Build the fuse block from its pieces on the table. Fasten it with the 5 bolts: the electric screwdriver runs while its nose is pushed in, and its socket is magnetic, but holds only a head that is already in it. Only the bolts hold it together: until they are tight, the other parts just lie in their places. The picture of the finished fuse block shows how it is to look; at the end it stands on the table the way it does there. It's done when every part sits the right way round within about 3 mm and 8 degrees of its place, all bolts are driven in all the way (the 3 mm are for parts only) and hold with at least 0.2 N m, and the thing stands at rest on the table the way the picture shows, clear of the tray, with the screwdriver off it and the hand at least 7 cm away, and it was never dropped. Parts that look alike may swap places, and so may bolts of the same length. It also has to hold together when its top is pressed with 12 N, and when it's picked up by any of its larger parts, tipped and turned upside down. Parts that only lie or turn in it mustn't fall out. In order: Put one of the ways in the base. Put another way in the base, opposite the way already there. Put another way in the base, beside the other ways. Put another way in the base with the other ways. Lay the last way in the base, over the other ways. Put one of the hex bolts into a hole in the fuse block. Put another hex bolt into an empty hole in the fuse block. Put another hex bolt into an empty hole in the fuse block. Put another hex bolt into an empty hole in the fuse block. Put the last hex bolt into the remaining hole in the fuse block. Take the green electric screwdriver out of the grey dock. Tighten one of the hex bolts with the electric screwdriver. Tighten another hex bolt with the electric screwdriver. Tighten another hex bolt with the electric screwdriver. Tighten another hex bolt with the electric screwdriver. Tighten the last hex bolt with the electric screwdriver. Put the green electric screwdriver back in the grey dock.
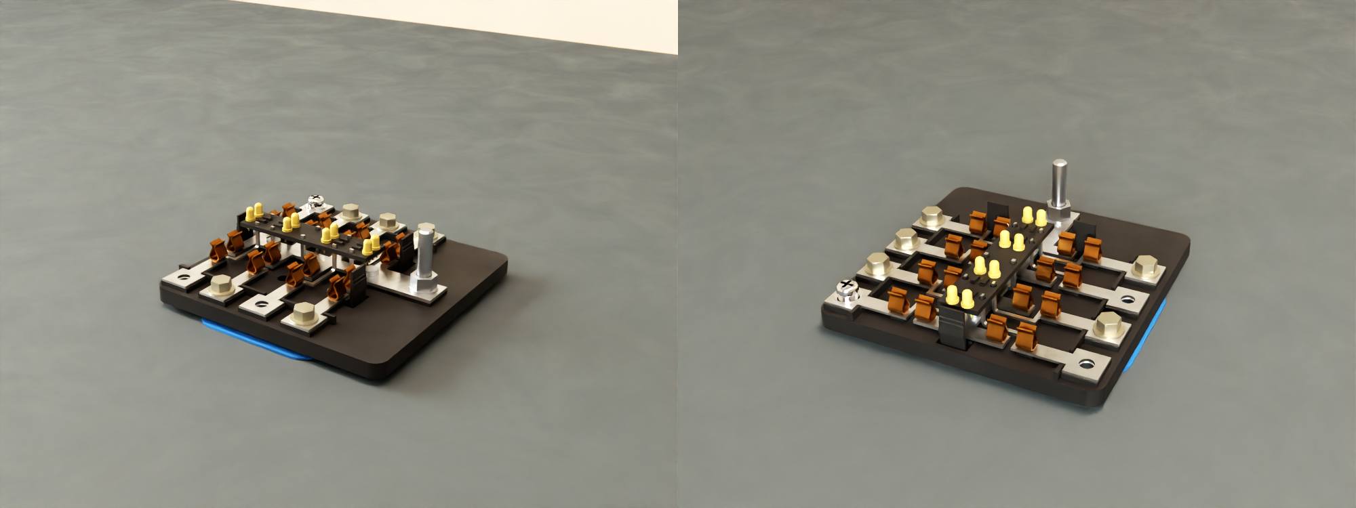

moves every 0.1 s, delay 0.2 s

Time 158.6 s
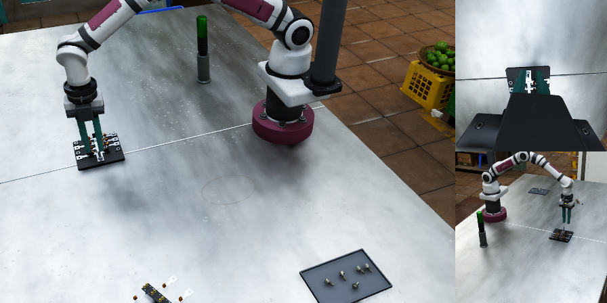C539 R422668455499600497402499479018

R525496457497514499500
R525497457497514499500
R525500456496514499500
R526502456496514499500
R526503456497513500500
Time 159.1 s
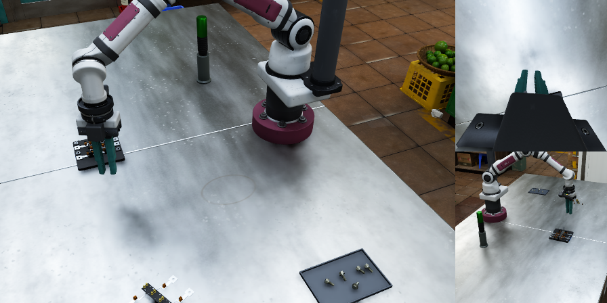C539 R435666431498600493400499505013

R525504456497513500500
R525505457496514500500
R526506457496514501500
R525507457497514501500
R525508456497514500500
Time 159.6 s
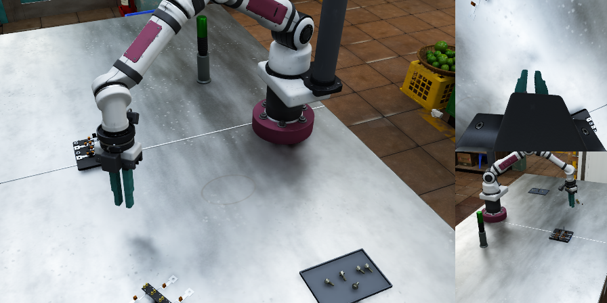C539 R448668408496599489405499530013

R525508456496513501500
R524509457496513501500
R523511459497513501500
R521512463497511501500
R518514470497509501500
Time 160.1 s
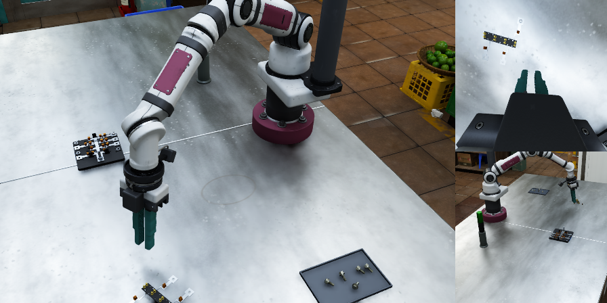C539 R461671384490598486415499553013

R513513480498506501500
R507509489499504501500
R503505495
hold
R500501499
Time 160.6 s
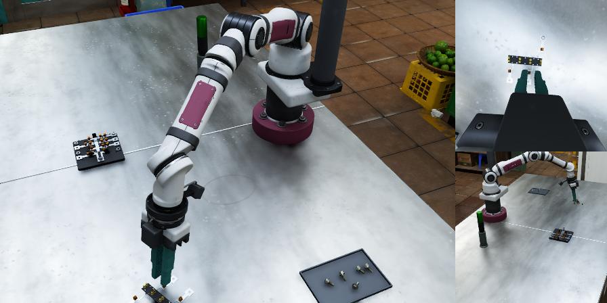C539 R469678371486598485424499565013

hold
hold
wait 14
R500501500
R500504500
R500506500
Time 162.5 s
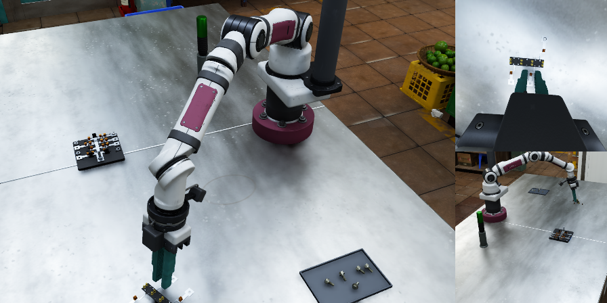C539 R469678370486598485424499565013

R499508500
R499508499
R500507499
R500505500
R500502500
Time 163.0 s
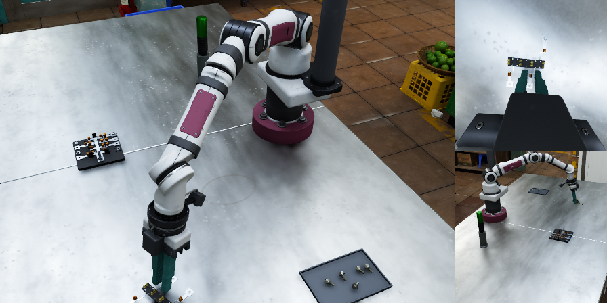C539 R469681370486598485424499565013

hold
R500500500500500500487
R500500500
hold
hold
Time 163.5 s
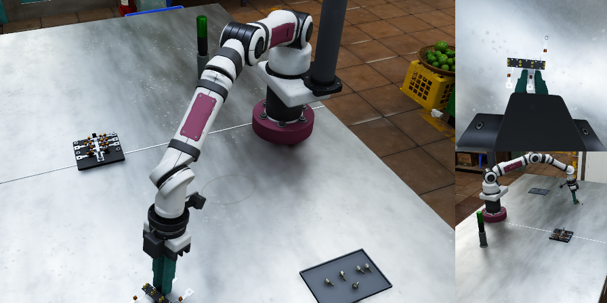C539 R469683370486598485424499565011

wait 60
R500497500
R500494501500501500500
R499492506500506500500
R498491512500512500500
R496491519500519500500
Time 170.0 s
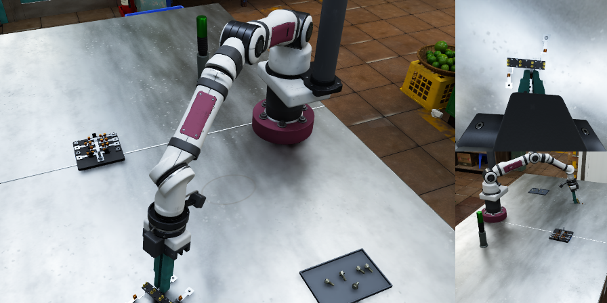C539 R469681370486598485425500566005

R496492526501525500500
R495493530501530500500
R494494532501533500500
R493495533501534500500
R493495534502535500500
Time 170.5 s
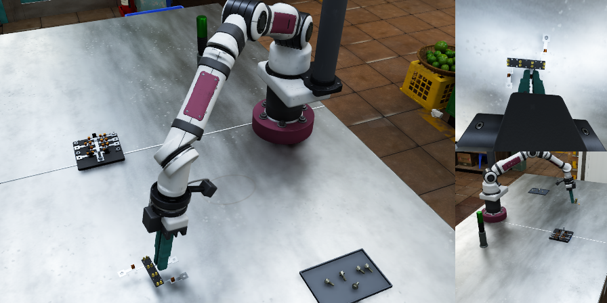C539 R467677381481598490454500589005

R493495535502535500500
R492496536501535500500
R492496536501535500500
R492497536501535500500
R492497535501535500500
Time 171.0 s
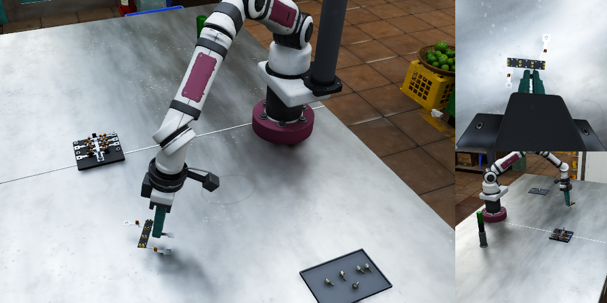C539 R464674399479598503516500599005

R493497534501536500500
R494497534501536500500
R494499534501535499500
R494499534501535499500
R494500534501535500500
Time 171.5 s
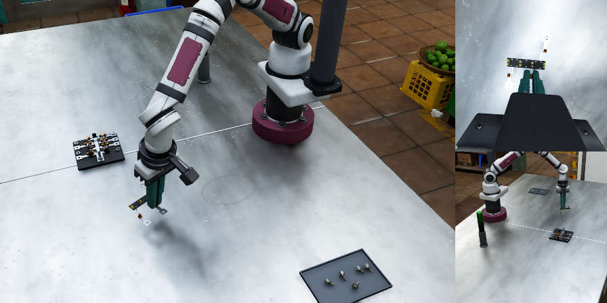C539 R461673418486598515572500569005

R494499534501535500500
R493499535501535500500
R493500535501534500500
R494501534501534500500
R494501534501534500500
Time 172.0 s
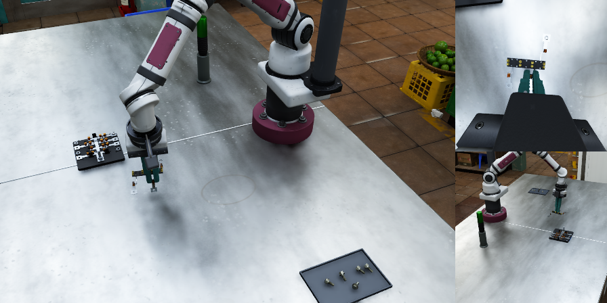C539 R458672436498598520599499511005

R493501534501535500500
R493501534501534500500
R493501534501534500500
R494502534501534500500
R494502534501534500500
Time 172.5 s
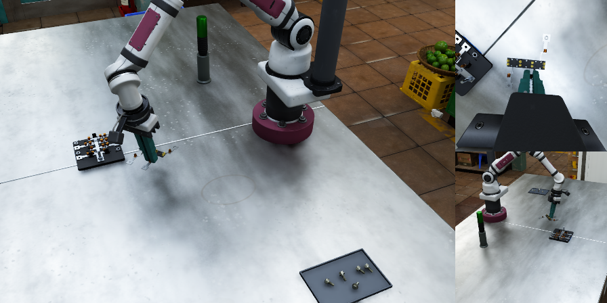C539 R455673455511598517586499449005

R494505531501531500500
R494509526501527500500
R496513519501519500500
R497515511501511500500
R498514505501505501500
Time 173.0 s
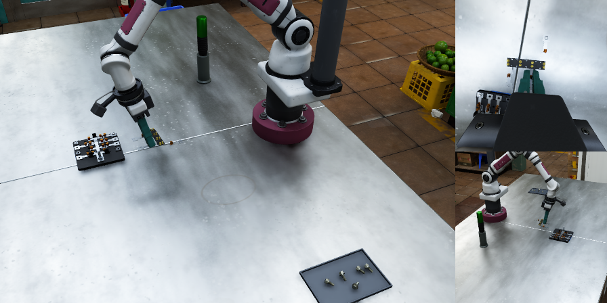C539 R452676472519598507543498410005

R499510501
R500506500
R500502500
hold
hold
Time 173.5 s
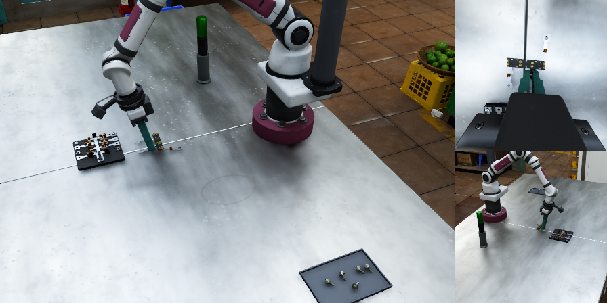C539 R451682475519598506533500406005

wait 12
R500501500
R500503500
hold
R500501500
hold
hold
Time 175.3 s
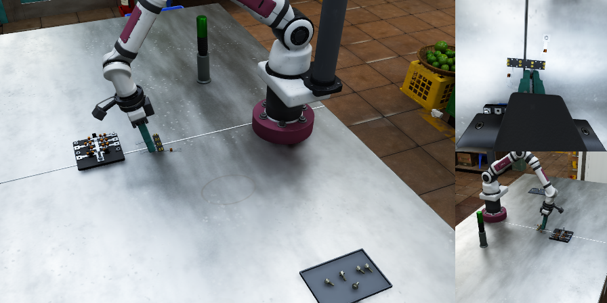C539 R451683475519598506533500406005

hold
R500500500500500500514
R500500500500500500509
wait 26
R500498500
R500494500
R500490500500498499500
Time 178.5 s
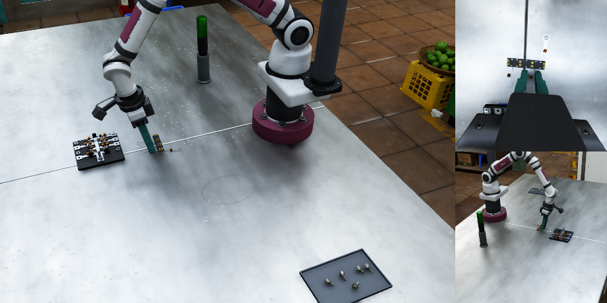C539 R451683475519598506533500406014

R500486500500496499509
R500486501500490499500
R500488502501484499500
R501492502501477498500
R502496503502471498500
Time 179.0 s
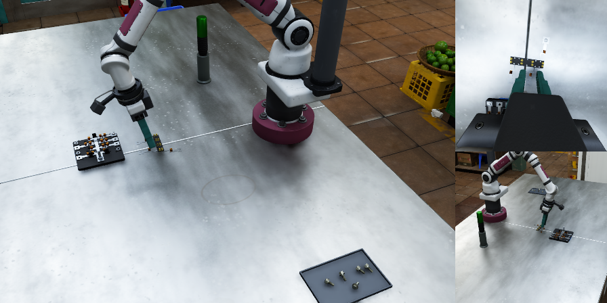C539 R451677475520598508540499408023

R503498504502468498500
R503499504502468498500
R503499505503468498500
R503499504503467499500
R503499504503467499500
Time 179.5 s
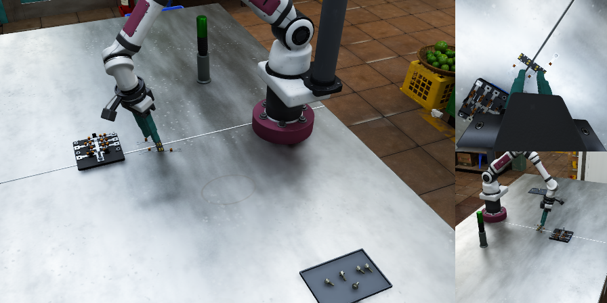C539 R452675477516597520580500440023

R503500504503468499500
R502501504503468500500
R502501504503469500500
R502502503502473500500
R502504502502478500500
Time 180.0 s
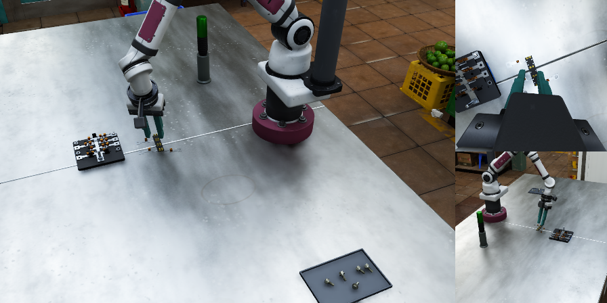C539 R454674479501595531600500497023

R502505502501486500500
R501505501501492500500
R500504500
hold
R500500500
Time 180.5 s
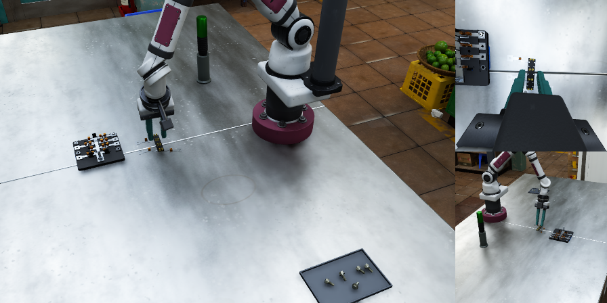C539 R455677480489594532595500532023

hold
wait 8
R500501500
R500504500
R501506501
R501508501
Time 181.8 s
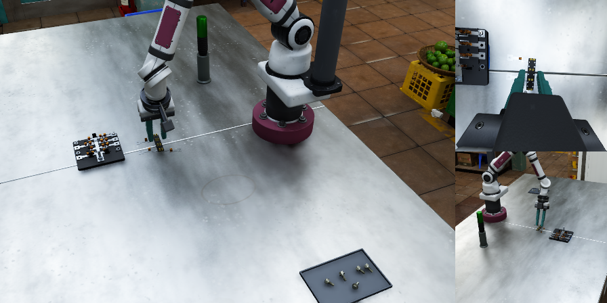C539 R455677480489594533595500533023

R500508500
R500506499
R500504499
hold
hold
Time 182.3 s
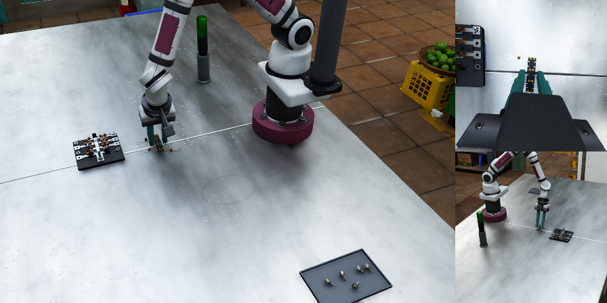C539 R455681480489594533595500533023

R500500500500500500477
hold
hold
hold
hold
hold
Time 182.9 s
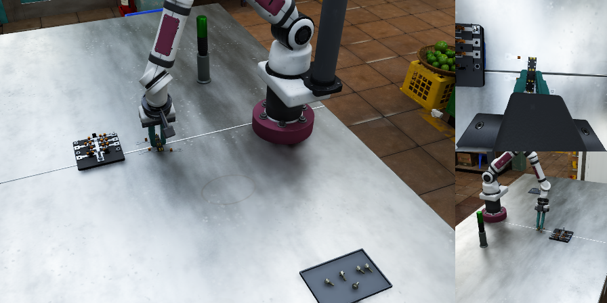C539 R455681480489594533595500533016

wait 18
R499499500
R498496500
R495493500
R487490499500499500500
R477487498
R466486496
R458487495500499500500
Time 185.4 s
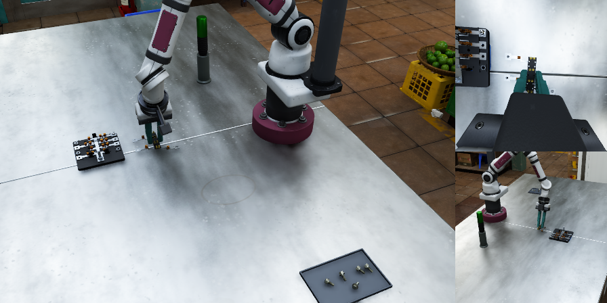C539 R452679480489594532594499533016

R453489494500498501500
R451492494500498501500
R453496495
R458500495
R468505496500498502500
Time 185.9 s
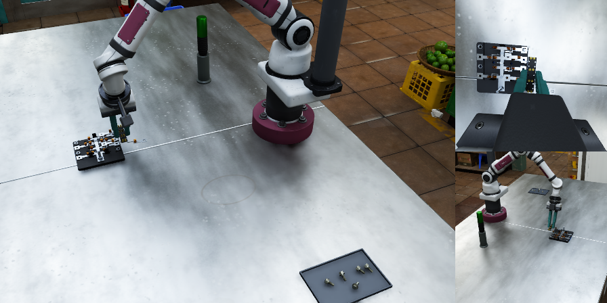C539 R430672478490594532594498535016

R479509498
R489509499
R496507500
hold
R500501500
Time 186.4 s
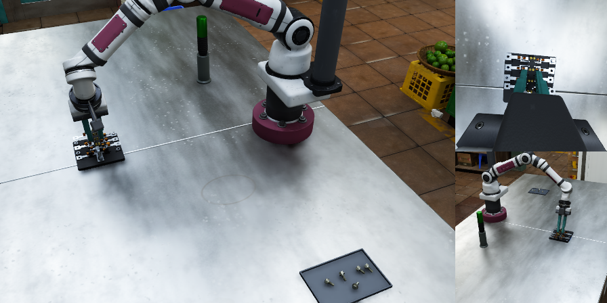C539 R415675476488594532593499536016

hold
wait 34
R499502500
R499504500
R500505500
R500504500
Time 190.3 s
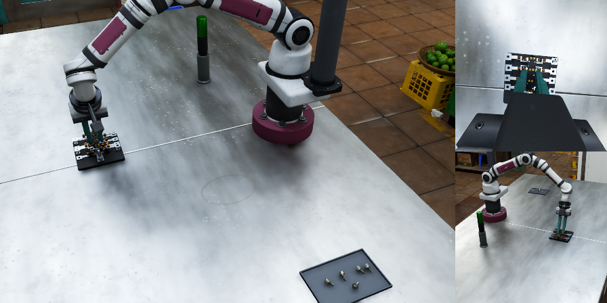C539 R415676476488594532593500536016

R500502499
R501501499
R500502500
hold
hold
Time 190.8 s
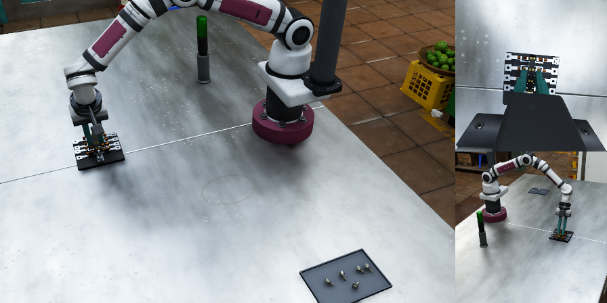C539 R415677476488594532593500536016

R500501500
R500501501
R501501501
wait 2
R500500500
R499500500
hold
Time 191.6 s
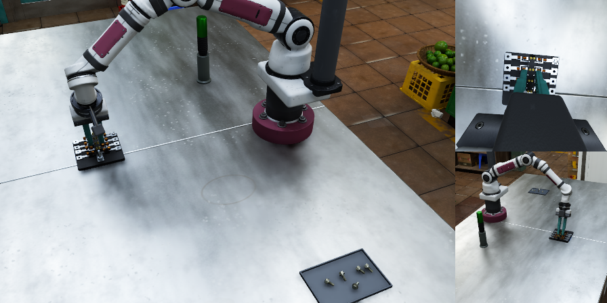C539 R415678476488594532593500536016

R500500500
hold
hold
hold
hold
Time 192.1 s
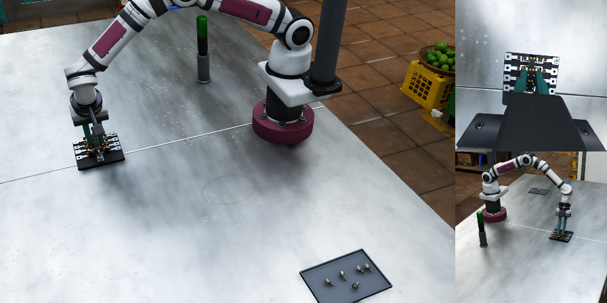C539 R415678476488594532593500536016

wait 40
R500500500501500500500
R500500500504500502500
R500500501504500502500
hold
R501500501
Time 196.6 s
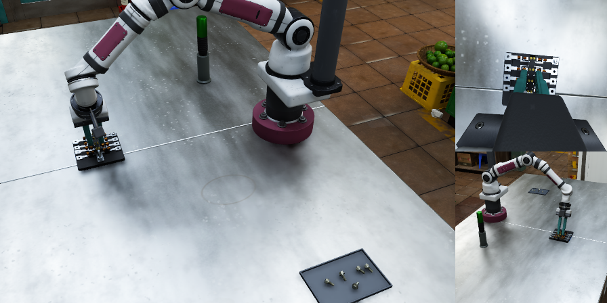C539 R415678476486592536593500536016

R500500500
hold
R499500500499500500500
hold
R501500500
R501500500500500499500
